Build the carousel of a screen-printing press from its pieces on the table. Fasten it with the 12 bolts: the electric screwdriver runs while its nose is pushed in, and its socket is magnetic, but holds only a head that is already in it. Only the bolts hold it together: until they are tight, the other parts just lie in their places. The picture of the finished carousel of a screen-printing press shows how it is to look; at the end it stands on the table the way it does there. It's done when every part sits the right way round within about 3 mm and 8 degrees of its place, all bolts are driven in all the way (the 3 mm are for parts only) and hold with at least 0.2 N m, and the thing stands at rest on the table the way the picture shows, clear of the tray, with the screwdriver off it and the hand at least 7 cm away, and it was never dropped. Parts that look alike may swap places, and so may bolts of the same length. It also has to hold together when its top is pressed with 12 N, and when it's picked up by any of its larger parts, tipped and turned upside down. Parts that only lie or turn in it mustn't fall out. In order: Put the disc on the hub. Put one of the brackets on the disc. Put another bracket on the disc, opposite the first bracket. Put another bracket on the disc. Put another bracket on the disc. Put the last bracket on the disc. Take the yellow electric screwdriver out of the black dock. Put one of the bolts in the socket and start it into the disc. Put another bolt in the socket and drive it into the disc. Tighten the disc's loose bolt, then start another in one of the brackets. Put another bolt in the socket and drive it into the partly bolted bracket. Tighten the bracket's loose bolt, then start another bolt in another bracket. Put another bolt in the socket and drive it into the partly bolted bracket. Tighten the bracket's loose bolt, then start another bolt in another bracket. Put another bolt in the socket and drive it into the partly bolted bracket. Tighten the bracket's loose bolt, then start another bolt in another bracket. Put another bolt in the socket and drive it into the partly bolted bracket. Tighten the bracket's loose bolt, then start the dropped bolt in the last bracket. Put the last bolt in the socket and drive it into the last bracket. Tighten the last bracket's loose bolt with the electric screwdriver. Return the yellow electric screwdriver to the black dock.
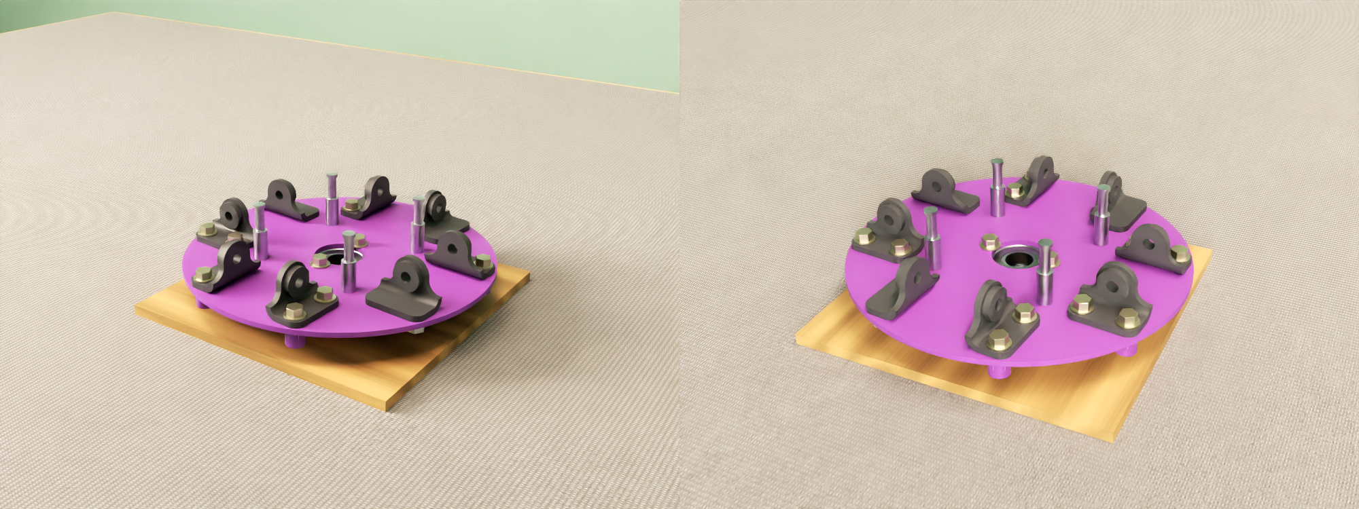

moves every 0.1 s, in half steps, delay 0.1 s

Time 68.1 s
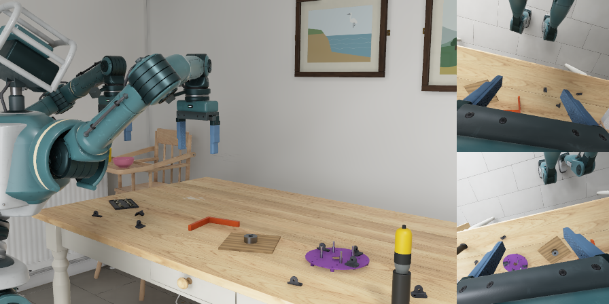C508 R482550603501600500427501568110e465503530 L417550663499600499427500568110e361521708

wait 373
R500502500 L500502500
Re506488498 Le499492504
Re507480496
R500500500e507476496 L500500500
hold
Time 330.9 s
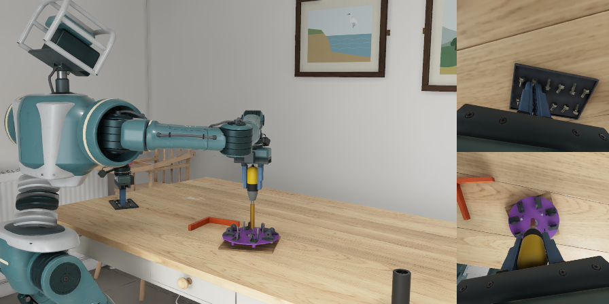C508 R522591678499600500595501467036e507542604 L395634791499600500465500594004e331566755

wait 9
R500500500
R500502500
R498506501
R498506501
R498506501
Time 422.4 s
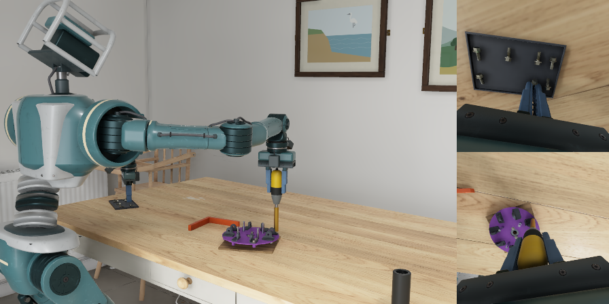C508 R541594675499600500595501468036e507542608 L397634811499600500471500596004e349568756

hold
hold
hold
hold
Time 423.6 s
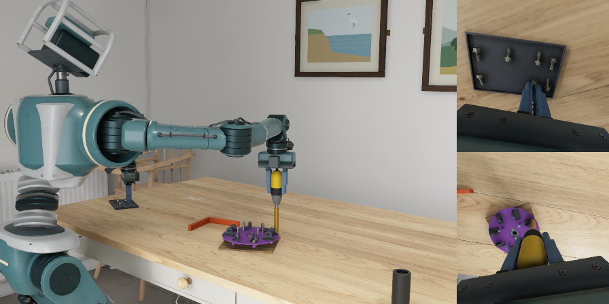C508 R541595675500600500594500467036e507542608 L397634811499600500471500596004e349568756

hold
hold
hold
hold
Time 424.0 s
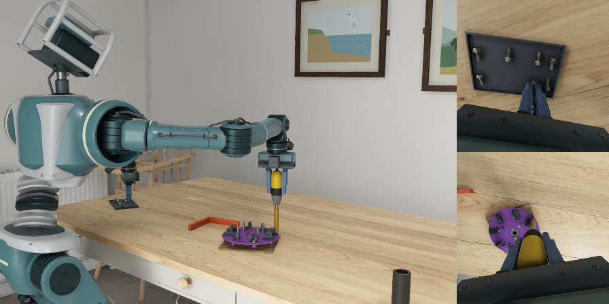C508 R541595675500600500594500467036e507543608 L397634811499600500471500596004e349568756

hold
hold
hold
hold
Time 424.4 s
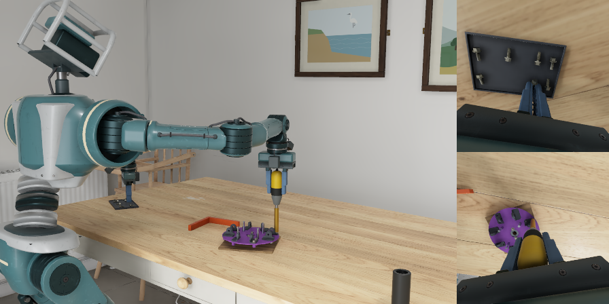C508 R541595675500600500594500467036e507543608 L397634811499600500471500596004e349568756

hold
hold
hold
R500504500 L500498500
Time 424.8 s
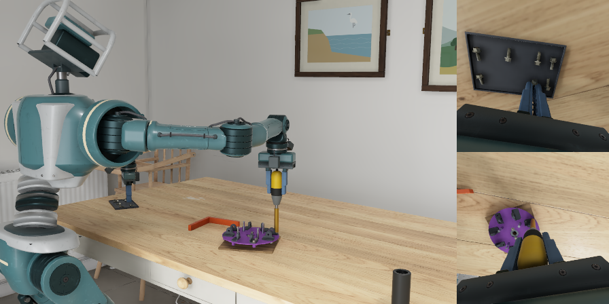C508 R541595675500600500594500467036e507543608 L397634811499600500471500596004e349568756

R500496500 L502484499
R502484499 L503470497500498500500
R501472498 L509464487493492498500
R498454499 L518468470486484496500
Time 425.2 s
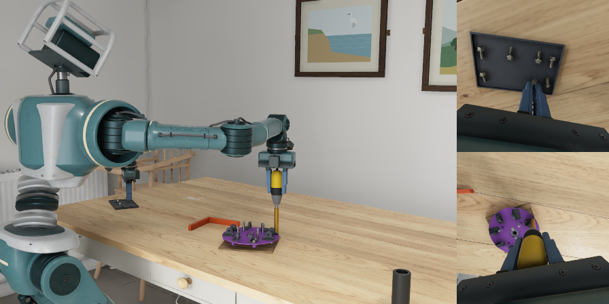C508 R541593675499600500594501467036e508542608 L398630810499600499470500595004e347566757

R491440505 L537480441476470495500
R481434514 L554492418467456493500
R450454529 L561498410460450493500
R422476541 L561498410457450494500
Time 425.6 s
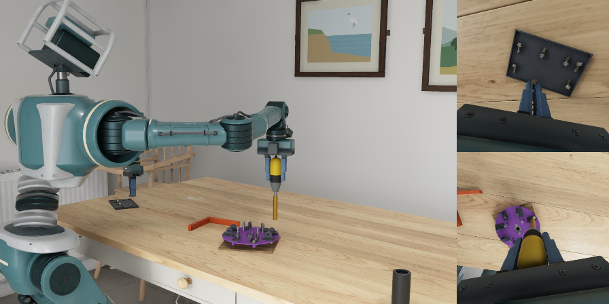C508 R538581677500600501594501467036e507537609 L407626797506598481448520583004e350569756

R411488546 L562496412455450496500
R414488548 L562496412454452501500e518522489
R412490548 L564494411453454503500
R412492548 L561494410452454507500
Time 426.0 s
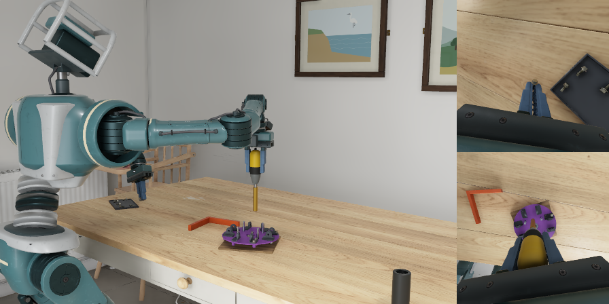C508 R517579688500600500594500467036e507537615 L422625776521585452421544544004e354574753

R410494551 L559494408451456510500
R409496553 L558496406449460512500
R409498551e488492553 L559496408446462515500
R409498547 L560492410445466518500e525534472
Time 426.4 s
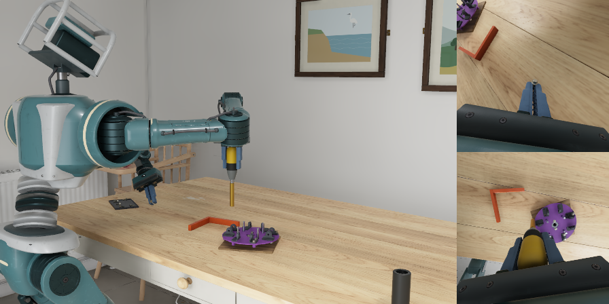C508 R501578698500600500594500467036e505537625 L434624759530569434411545506004e358581748

R409498545e482494555 L557492409445468520500
R407496545 L557494407444472522500
R407488547 L561490408444474522500
R411492544 L559494408445478524500
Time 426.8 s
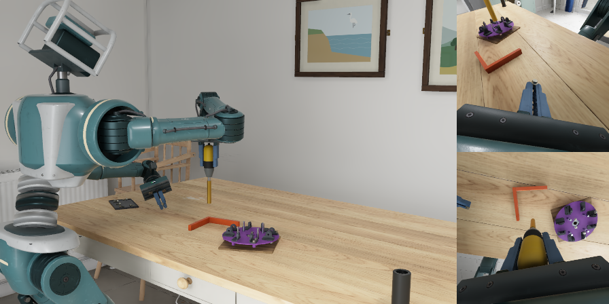C508 R481577708500600500594500467036e500535638 L446622740538543418408526471004e364589740

R416492547 L553490424452482520500
R416494549 L542486444463486517500
R420492546 L524478468478492510500
R430494539 L509474489
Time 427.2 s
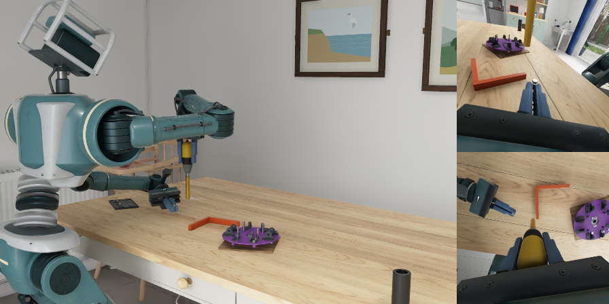C508 R463576718499600500594501467036e492534652 L457620725544522413411500455004e369594734

R455504525 L501484498
R481514512
R497512503
hold
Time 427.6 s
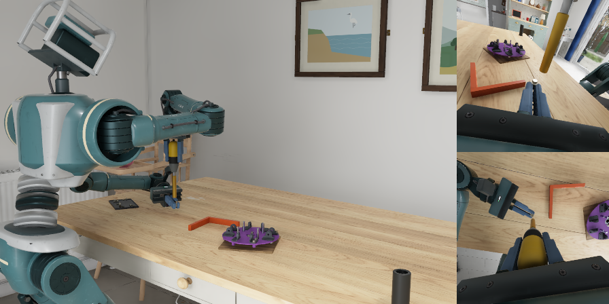C508 R455578723499600500594501467036e489535657 L457617725544521413411499455004e368594734

hold
hold
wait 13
L499496496
L498492492
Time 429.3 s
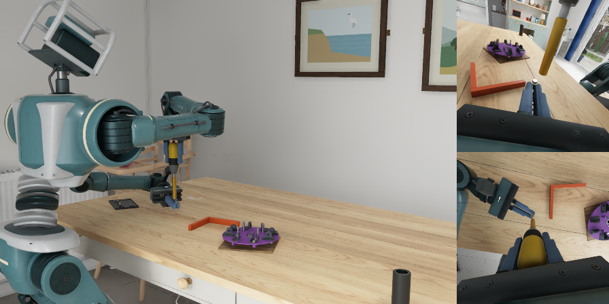C508 R455578723499600500594501467036e489535656 L457617724544521413411499455004e368594734

L495492491
L495492491
L495492491
L498492492
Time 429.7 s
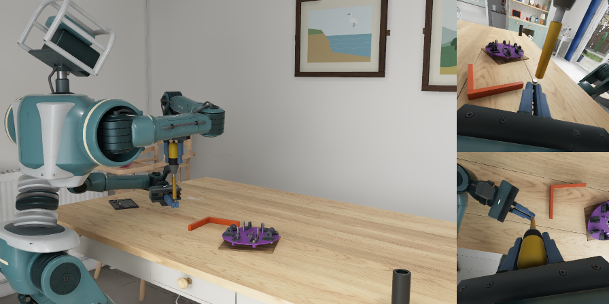C508 R455578723499600500594501467036e489535656 L456615723544521413411499455004e366595734

L498494494
hold
L498498499
hold
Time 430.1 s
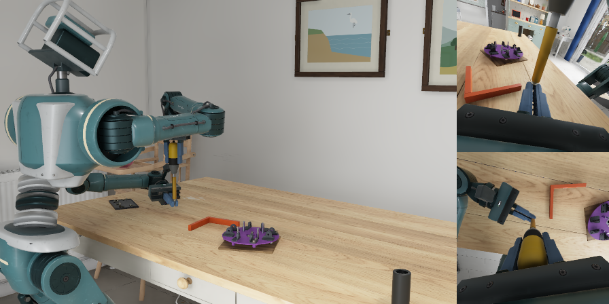C508 R455578723499600500594501467036e489535656 L456614722544521413411499455004e365595734

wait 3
L500500500
hold
L501502502
hold
hold
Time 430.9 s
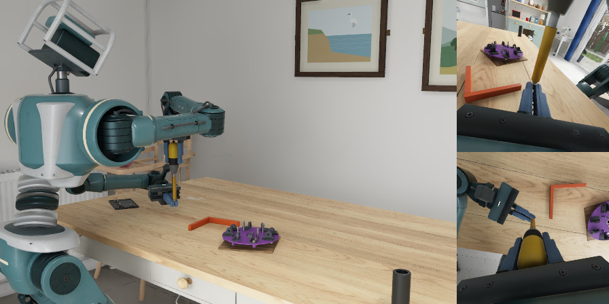C508 R455578723499600500594501467036e489535656 L456614722544521413411499455004e365595734

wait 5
L500496500
L500490500
L500486500
L500484500
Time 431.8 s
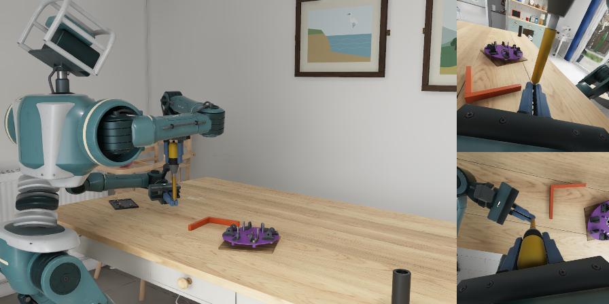C508 R455578723499600500594501467036e489535656 L456613722544521413411499455004e365595734

L500484500
hold
hold
hold
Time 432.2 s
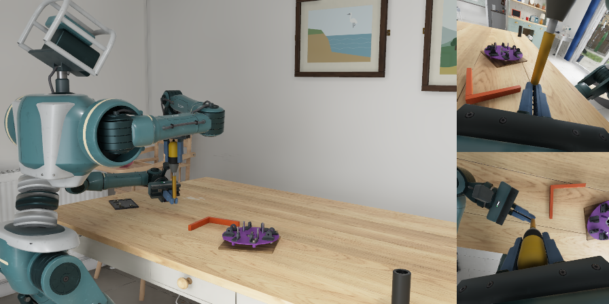C508 R455577723499600500594501467036e489534657 L456612722544521413411499455003e364595734

hold
hold
hold
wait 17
L500498500498500499515
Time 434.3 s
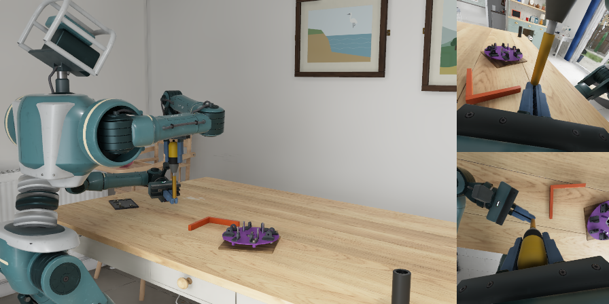C508 R455577723499600500594501467036e489534657 L456612722544521413411499455003e364595734

hold
hold
L500498500500500500500
R500494500 L497504503
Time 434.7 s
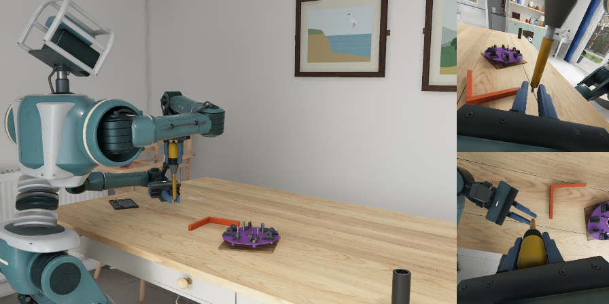C508 R455578723499600500594501467036e489535656 L456611722544520412411500455018e365595734

R499480498 L492504515
R507470496 L483506528501500502491
R530474483 L474506539502498508500
R558486469 L466510547505494517500
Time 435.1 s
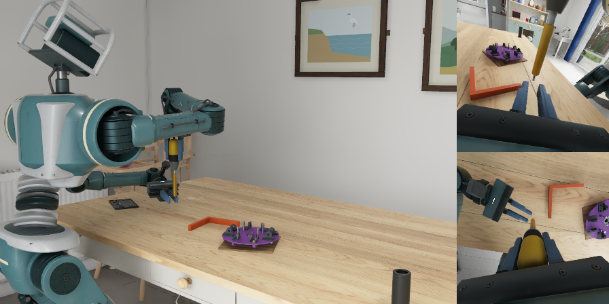C508 R459574720499600500594501467036e490533655 L452612728544523413411497454009e363594736

R579496457 L453514559511490532500
R590502449 L441518569515486544500
R588506446 L434520573516484549500
R588506444 L428520575517482551500
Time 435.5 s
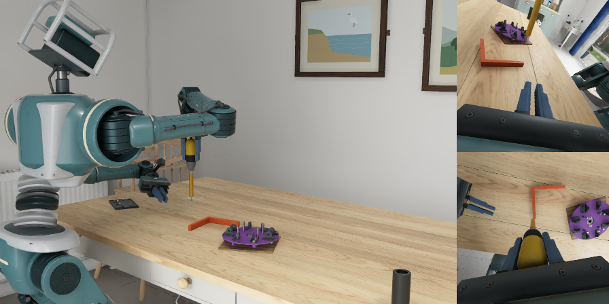C508 R477575709499600501594501467036e499534641 L439617743542546421421475443009e354589743

R590504445 L428518575519478551500
R591502449 L432516576520476548500
R588504452 L433516578520474546500
R588506452 L429514581520470546500
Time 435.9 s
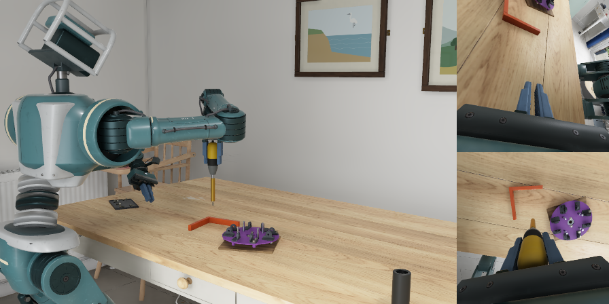C508 R497576698499600501594501467036e505536626 L424620760535569437446460426009e345581749

R586506452502500499500 L432514576521470544500
R588506452 L432516576524468541500
R587508454 L435518577523466537500
R585506455 L434520581525464537500
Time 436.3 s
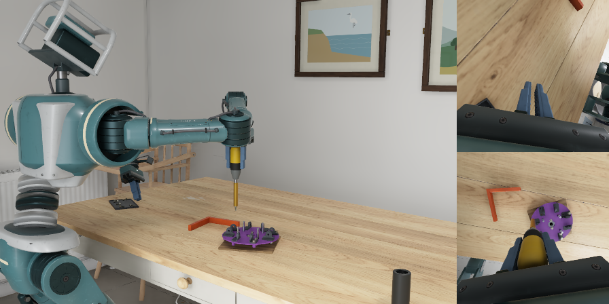C508 R515578688499600501594501467036e507537615 L409624777524587457478462410009e338575752

R589504454 L431516584526462534500
R588506452 L428514583528460532500
R577516455 L428512581529458529500
R560526464 L431512578531460527500
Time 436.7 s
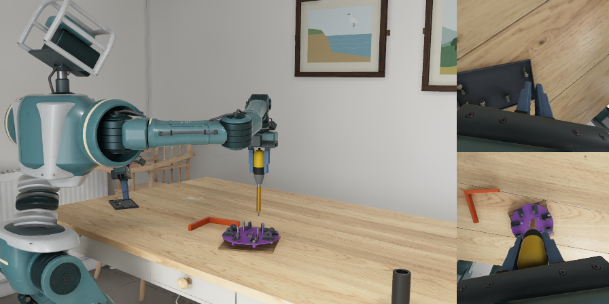C508 R533581679499600501594501467036e508538608 L394627795512598482514481403009e332571753

R532538480 L438510568529464521500
R510544491 L446510557524470518500
R499538498 L462508542516478514500
R501522502 L478504525510488507500
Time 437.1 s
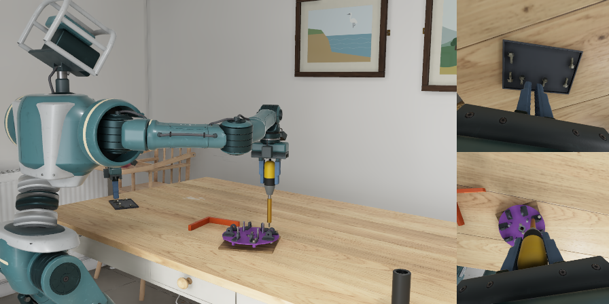C508 R535589677500600501594501467036e508541606 L384629806502600499534498406009e329569753

R501508502 L491502511505494503500
hold
hold
hold
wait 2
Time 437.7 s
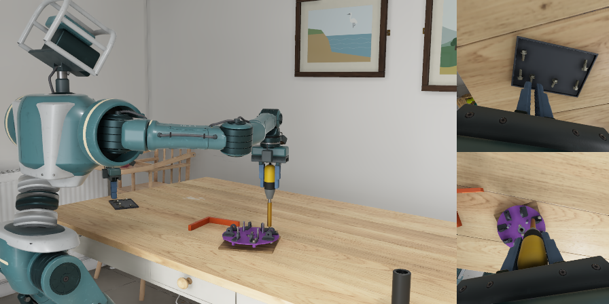C508 R535590677500600501594501467036e508542607 L383629806501600500536499407009e329569753

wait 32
L501500502
R500500500 L499508504
R501502502 L500518506
L500520506e505500503
Re500494500 L499518502
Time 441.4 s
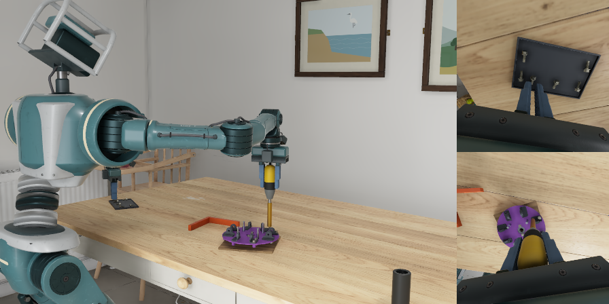C508 R536591677500600501594501467036e507542607 L383632807501600500536499407009e330570754

L496512501
L498510499
R498502499 L500508500
R500500500 L501504502
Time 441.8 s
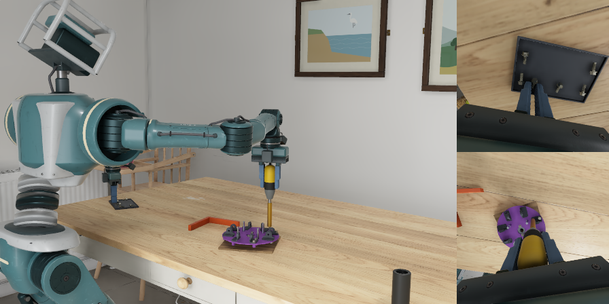C508 R535591677500600501594501467036e507541607 L383634808501600500536499407009e331570753

R500498500 L500502500
hold
L500500500500500500491
hold
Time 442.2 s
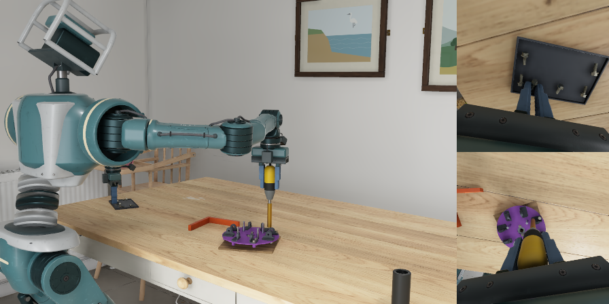C508 R536591677500600501594501467036e508541607 L383634808501600500536499407009e331570753

hold
hold
hold
hold
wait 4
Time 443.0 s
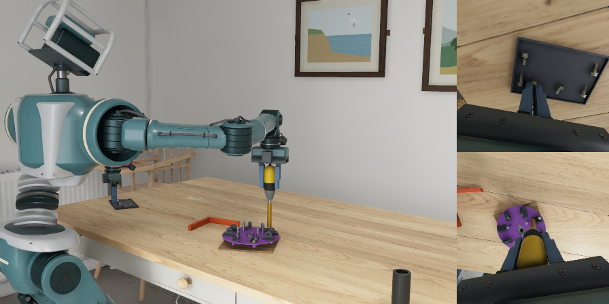C508 R536591677500600501594501467036e507541607 L383634808501600500536499407004e331570753

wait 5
R500502500
R500504500
R499506498
R498506499
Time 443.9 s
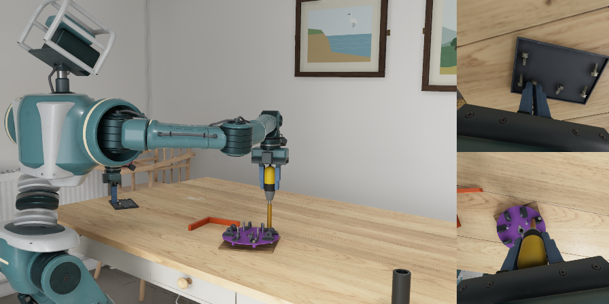C508 R536592677500600501594501467036e507542606 L383634808501600500536499407004e331570753

R498506499
R500504500
hold
hold
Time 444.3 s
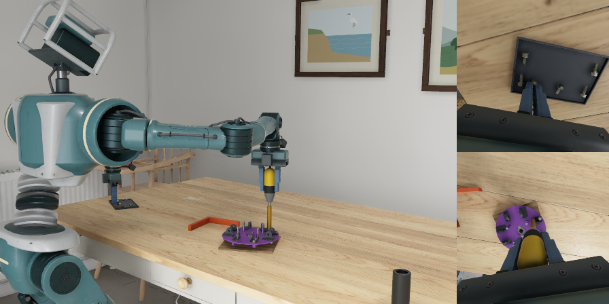C508 R536593677500600501594501467036e507542606 L383634808501600500536499407004e331570753

hold
hold
Re500510500
hold
R498502501
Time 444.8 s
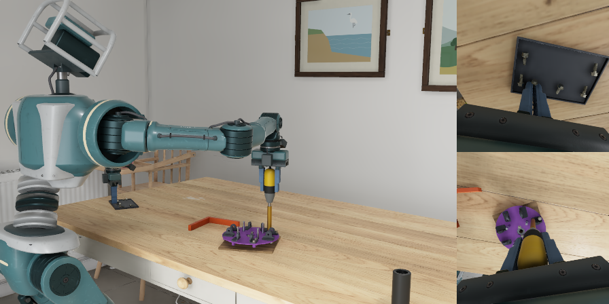C508 R535594677499600501594501467036e507544606 L383634808501600500536499407004e330571754

R498506501
R498514499
R498516499
R499516498
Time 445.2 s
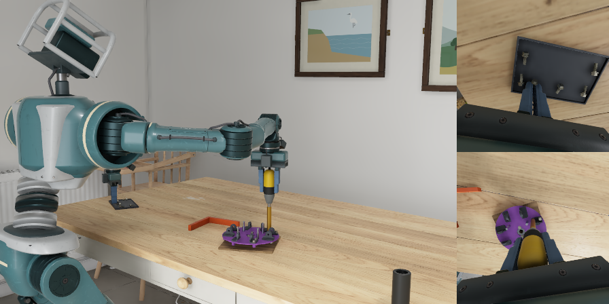C508 R535595677500600501594500467036e507544606 L383634808501600500536499407004e330571754

hold
hold
hold
hold
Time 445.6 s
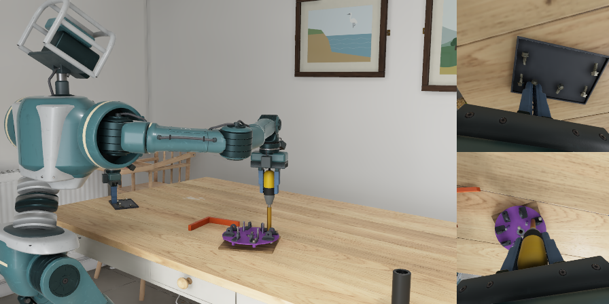C508 R535595677500600501594500467036e507544606 L383634808501600500536499407004e330571754

hold
hold
hold
hold
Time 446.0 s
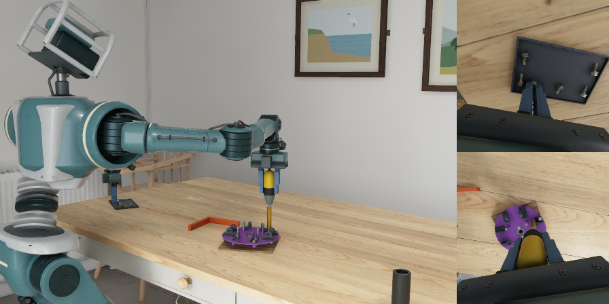C508 R535595677500600501594500467036e507544606 L383634808501600500536499407004e330571754

hold
hold
hold
R498512501
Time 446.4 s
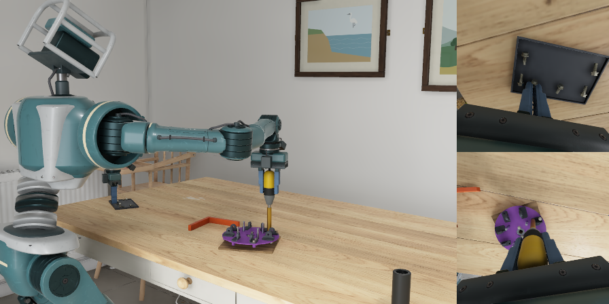C508 R535595677500600501594500467036e507544606 L383634808501600500536499407004e330571754

R498514501
R500514500
R500514500
R500514500
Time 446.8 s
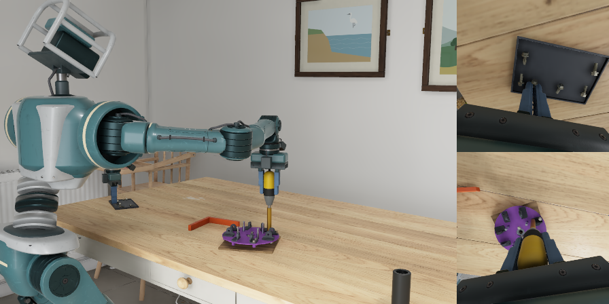C508 R535596677500600501594500467036e507545606 L383634808501600500536499407004e330571754

R498516501
hold
hold
R499516498
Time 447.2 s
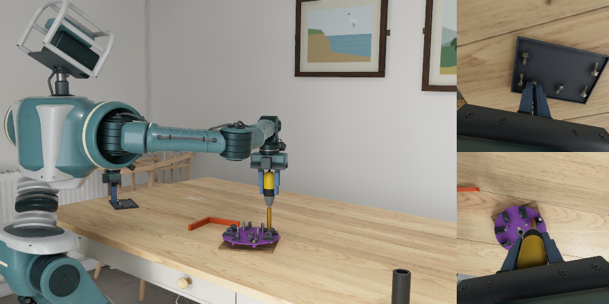C508 R535596677500600501594500467036e507545606 L383634808501600500536499407004e330571754

hold
hold
R500516500
hold
